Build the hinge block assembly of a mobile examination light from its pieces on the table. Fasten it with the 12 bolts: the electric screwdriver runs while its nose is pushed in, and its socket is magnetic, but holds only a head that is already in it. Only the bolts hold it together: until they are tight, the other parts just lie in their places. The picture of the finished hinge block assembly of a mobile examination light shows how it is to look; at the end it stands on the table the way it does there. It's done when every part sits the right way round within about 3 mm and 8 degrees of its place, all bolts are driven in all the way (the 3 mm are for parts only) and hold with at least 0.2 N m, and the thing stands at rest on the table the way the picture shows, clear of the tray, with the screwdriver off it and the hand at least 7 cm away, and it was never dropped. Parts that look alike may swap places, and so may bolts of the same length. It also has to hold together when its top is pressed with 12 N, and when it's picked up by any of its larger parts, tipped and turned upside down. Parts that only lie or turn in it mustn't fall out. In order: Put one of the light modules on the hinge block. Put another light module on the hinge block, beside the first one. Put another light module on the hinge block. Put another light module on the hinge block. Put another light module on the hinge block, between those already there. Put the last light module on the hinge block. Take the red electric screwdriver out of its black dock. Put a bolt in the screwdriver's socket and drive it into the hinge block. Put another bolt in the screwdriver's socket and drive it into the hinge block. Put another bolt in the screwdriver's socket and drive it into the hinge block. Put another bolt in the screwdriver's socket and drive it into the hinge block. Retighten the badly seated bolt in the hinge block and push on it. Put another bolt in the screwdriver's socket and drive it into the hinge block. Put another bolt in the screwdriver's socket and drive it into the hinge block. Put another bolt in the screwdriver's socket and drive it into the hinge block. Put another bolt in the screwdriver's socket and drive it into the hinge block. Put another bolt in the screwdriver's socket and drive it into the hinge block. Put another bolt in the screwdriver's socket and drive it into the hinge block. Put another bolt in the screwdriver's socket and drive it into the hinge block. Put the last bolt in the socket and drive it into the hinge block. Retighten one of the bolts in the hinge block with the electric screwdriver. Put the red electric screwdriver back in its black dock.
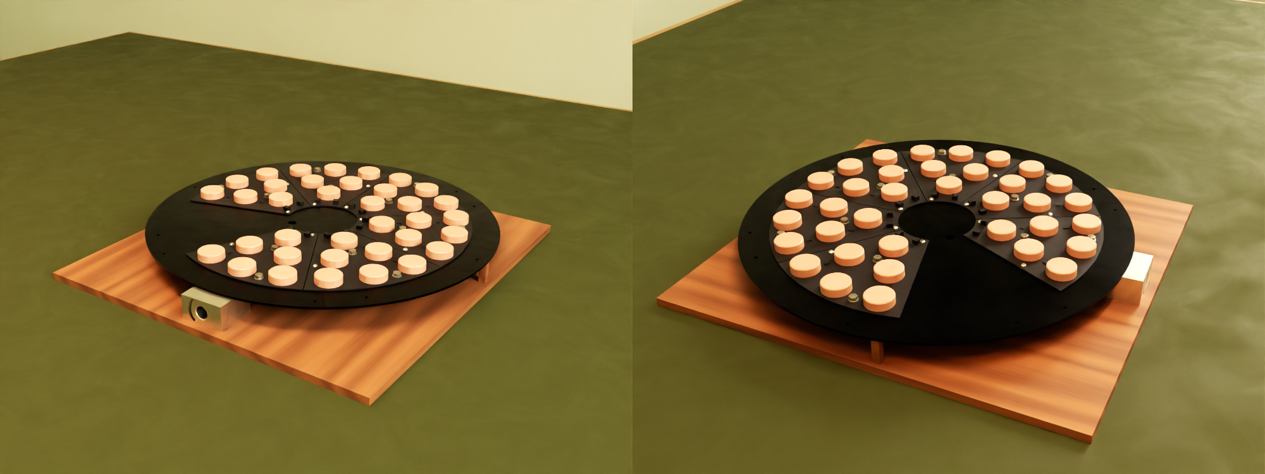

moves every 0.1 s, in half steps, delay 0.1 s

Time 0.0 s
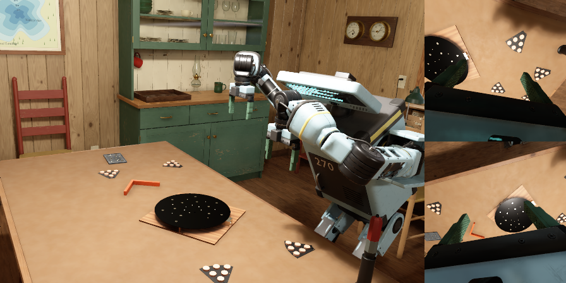C517 R532596643500600500553500415110e556559714 L561616556500600501553501416110e605592501

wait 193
R498500501500502500500
R494500505498506501500
R489502509497510500500
R486502512496514498500e505508512
R483504514494518500500
R482504519494522500500e509512516
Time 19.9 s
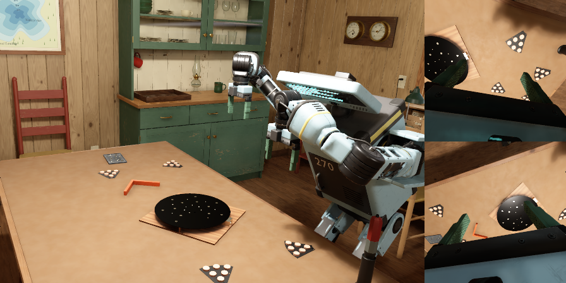C517 R530596645500600497545498411110e557561717 L561616556500600501553501416110e605592501

R477506523494526500500
R474508525493530498500e510518521
R471512528492532499500
R471514531490536498500e510526523
R468516533490538495500
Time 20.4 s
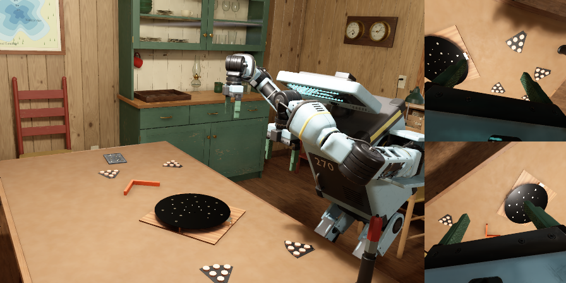C517 R523599652499600490519490402110e559567723 L561616556500600501553501416110e605592501

R466520535490540495500e507530523
R465526533490540495500
R467530532491542492500e504538520
R464536532491544489500e504538517
R465540530491544489500
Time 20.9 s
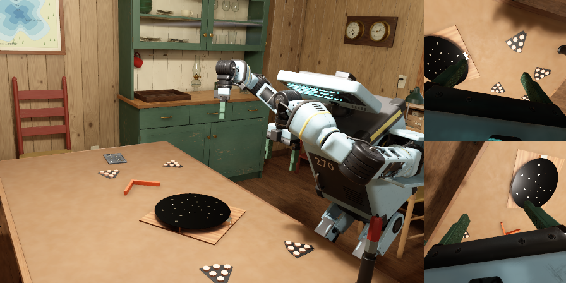C517 R513606661500598480479481404110e560577728 L561617556500600501553501416110e605593501

R467544526489544488500
R467550520491542487500
R466554516492542485500e490544506
R468556509494540484500e484550503
R469560504496540483500e482548497
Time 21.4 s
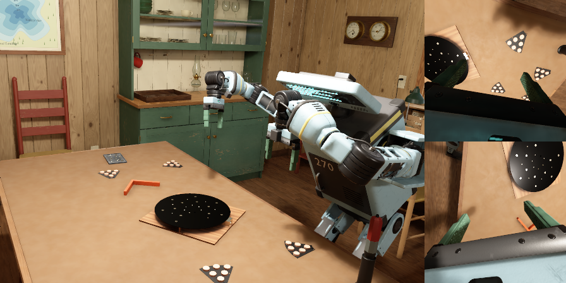C517 R504619667503596471440478423110e558591731 L561616556500600501553501416110e605592501

R470562497497538484500e479546494
R474562491500536484500
R474558485501534483500
R474562480501534483500
R475558474504532486500e470538478
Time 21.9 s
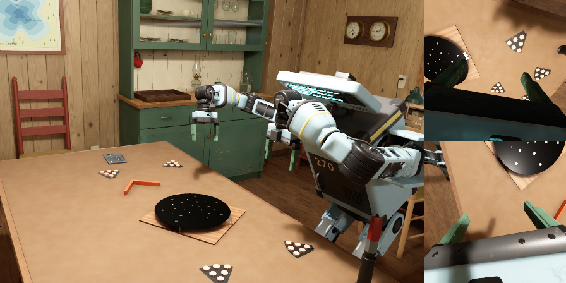C517 R496636665508594467414489449110e551602728 L561616556500600501553501416110e605592501

R479554473507528486500e469530477
R478552472508528488500e469520474 Le500502500
R478548469511526491500e468516472
R481542469512524492500e469514471
R481536472513524494500e469508471
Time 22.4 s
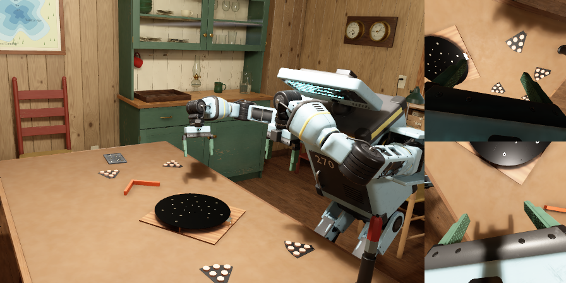C517 R490651657510595472403503474110e543608720 L561617556500600501553501416110e605593501

R482534473513522497500
R483528475514520498500e472500471
R483526478514520498500 Le502492499
R480520480514518501500e478490472
R483518483514516501500
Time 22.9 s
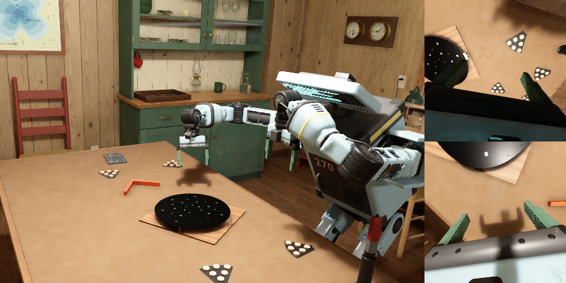C517 R485659650509598482400508496110e535608712 L561616556500600501554501416110e605592501

R481514487513516502500e482486476
R484514490512516505500
R482504492511514506500e487486482
R486504493510512505500
R486502496510510505500e490486485
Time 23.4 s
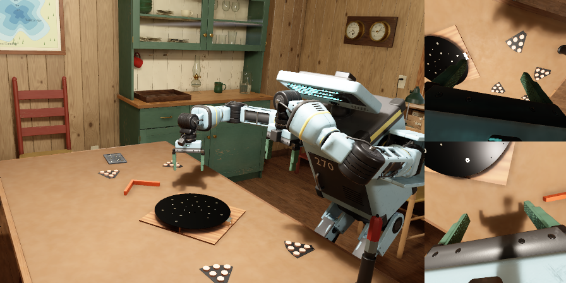C517 R480662647504600493401505511110e531605706 L561616556500600501553501416110e605592501

R487502498508508503500
R487500498505508503500
R492500499505506503500e495490491
R494500500504504502500
R496498498501502502500
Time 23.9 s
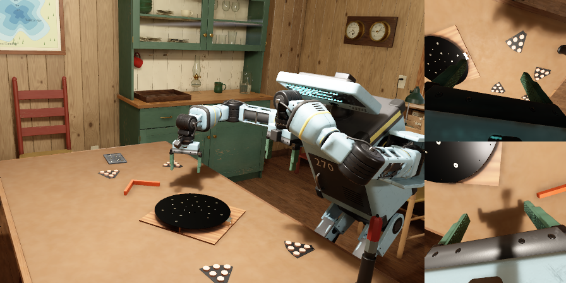C517 R477662646500600499402501518110e529603703 L561616556500600501553501415110e605592501

hold
hold
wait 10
L498500501
L493500504501502504500
L486500505502506509500
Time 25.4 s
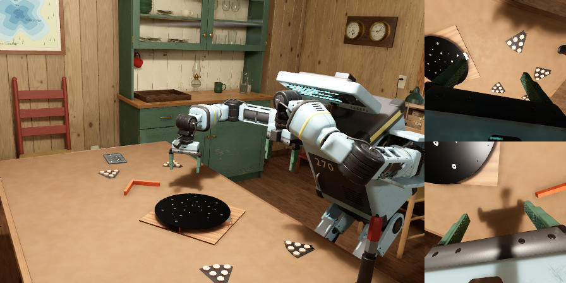C517 R477662646500600500402500519110e529603703 L560616557498600502553502415110e605592501

L477500507503508513500e505494496
L471498509504512520500
L465496512504516523500e508490493
L457494514505518527500
L448488513504520531500e508490493
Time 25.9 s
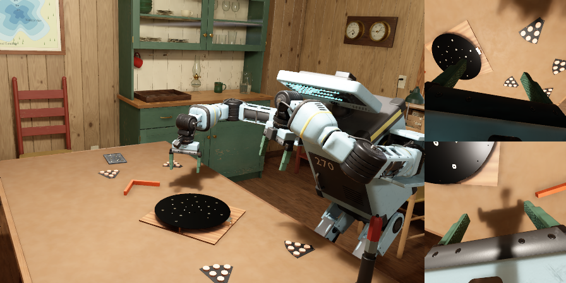C517 R477662646500600499402500519110e529602703 L552615559480598507540514410110e606591500

Re500506500 L442484513500524537500e510486494
R500500500 L438476514498528544500e512486492
Re501504502 L435470517495532546500e509492492
L431456515491534550500e509488492
Re500492500 L427450513486538557500e512486492
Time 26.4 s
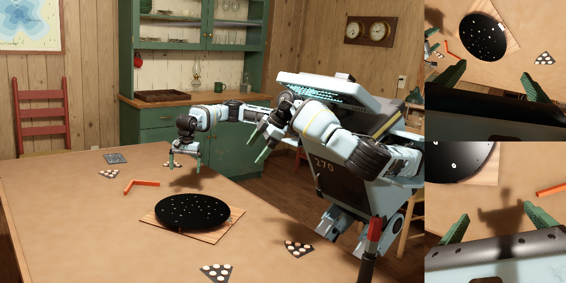C517 R477661646500600499402500519110e529601703 L534607564445582514506521402110e608587498

L427450511480540560500e512496489
L430438511472540565500e509498492
L434422513465540570500e509492492
Re500504500 L443426510458540571500
L451424511450538573500e509502492
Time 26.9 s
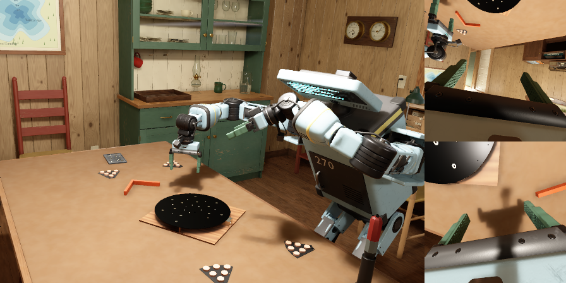C517 R477662646500600499402500519110e529601703 L516590567413542524466482408110e611586496

L462432514443536571500
L476428521438536572500
L487448522437532568500e505506493
L498462525435530565500
L508474530433528564500
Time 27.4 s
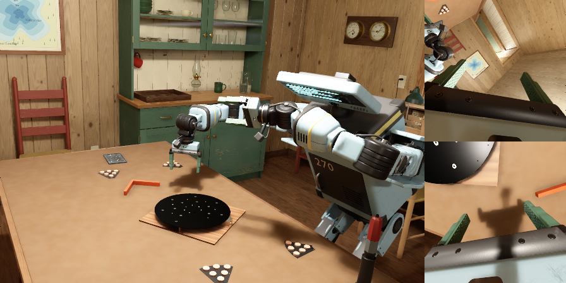C517 R477662646500600500402500519110e529602703 L510574572409501542476416450110e612586495

L515490535432528559500
L520502535434526555500
L525514534434524552500
L526528530437524550500
L525538526440524544500
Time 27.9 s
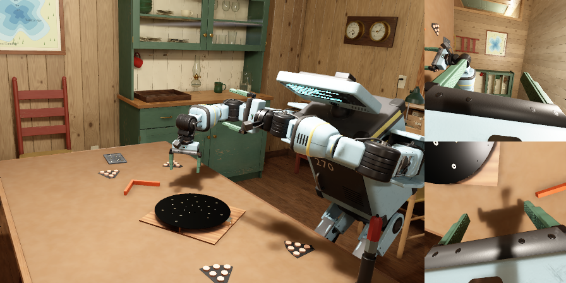C517 R477662646500600500402500519110e529603703 L516576582426491567523403512110e613589493

L524546521444522539500
L523548517448520535500
L520550511453520531500
L519550507457518527500
L517546504463516522500
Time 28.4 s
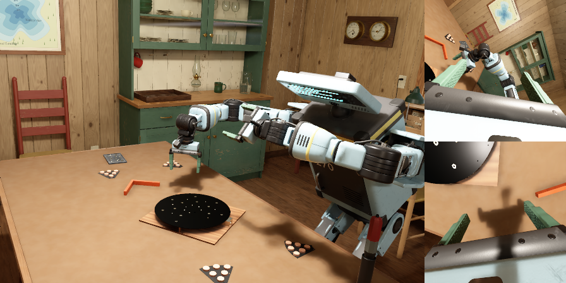C517 R477662646500600500402500519110e529603703 L522589586441505581557431545110e614589493

L514540501468514518500e500506497
L510532499475512514500
L507526499481508511500
L504522499487506506500
L503508500
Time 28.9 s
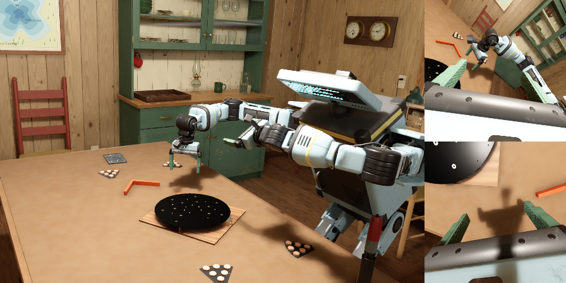C517 R477662646500600500402500519110e529602703 L524597586448516584569451553110e614590492

hold
L500500500500500500500
L500500500
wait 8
L503502500498502501500
L506510500491504505500
L511526498479510510500
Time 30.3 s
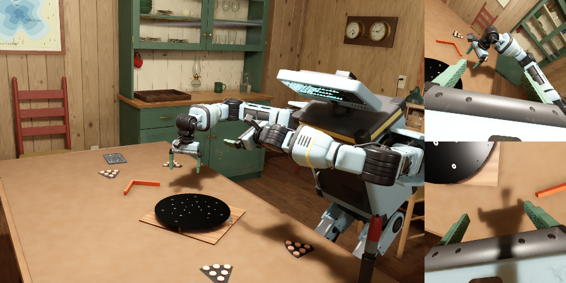C517 R477662646500600500402500519110e529602703 L525599586449518584571454553110e614590492

L522544494468518515500
L529564488457526521500
L535580480446532526500
L539596466436538527500
L543604449430546526500e506500495
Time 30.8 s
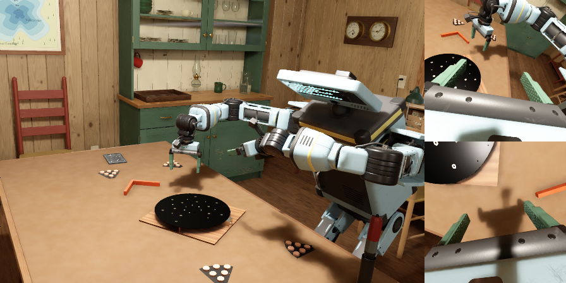C517 R477662646500600500402500519110e529601703 L534618581464547581590494543110e615589491

L544610429428550523500
L544610411424552519500e508502493
L544600395424554513500
L542588387427554508500e506498495
L538572379433550503500
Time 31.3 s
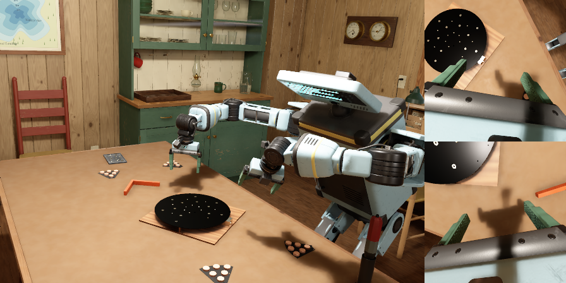C517 R477662646500600500402500519110e529601703 L546646556486588545596522486110e617590489

L535554385439544497500e505498496
L530538397447536494500
L524524415458530491500e502500499
L517514435469522492500
L511508458479512494500
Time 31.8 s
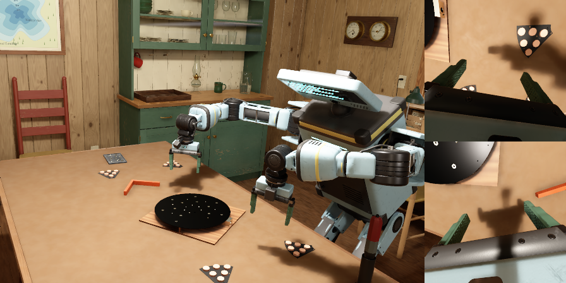C517 R477662646500600500402500519110e529602703 L553656529499600505586503449110e619590488

L504500483490504498500
L502500496
hold
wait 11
L500498500
L500492500
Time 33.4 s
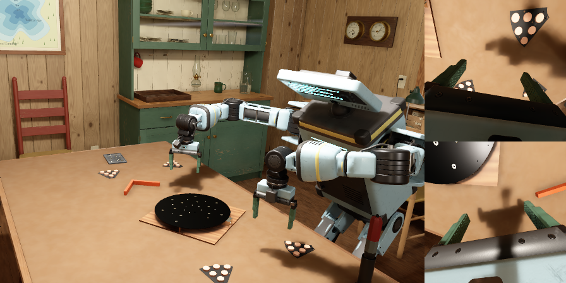C517 R477662646500600500402500519110e529601703 L554656527500600501585500447110e619589488

L500484500
L500480500
L500480500
L500480500
L500484500
